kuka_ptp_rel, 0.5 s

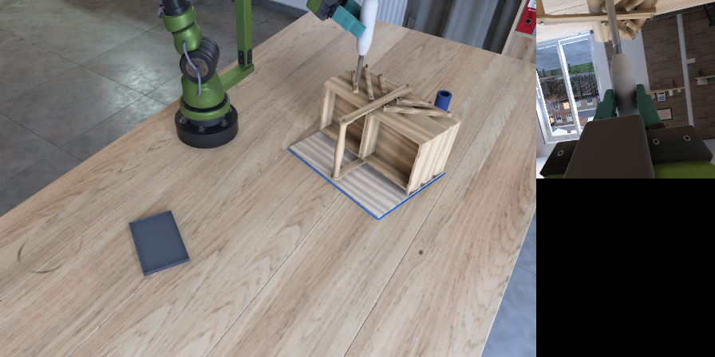R joints -31 -21 14 133 -86 46 -95, 339 161 1091, 91 -2 -41, 2 100 0, 33. Camera 708 -728 1533, -41 59 -69, 82 57 1

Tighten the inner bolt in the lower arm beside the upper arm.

PTP_REL {A1 0.23, A2 0.34, A3 0.29, A4 0.65, A5 -1.05, A6 -0.25, A7 1.59}
GRIP(0.0)
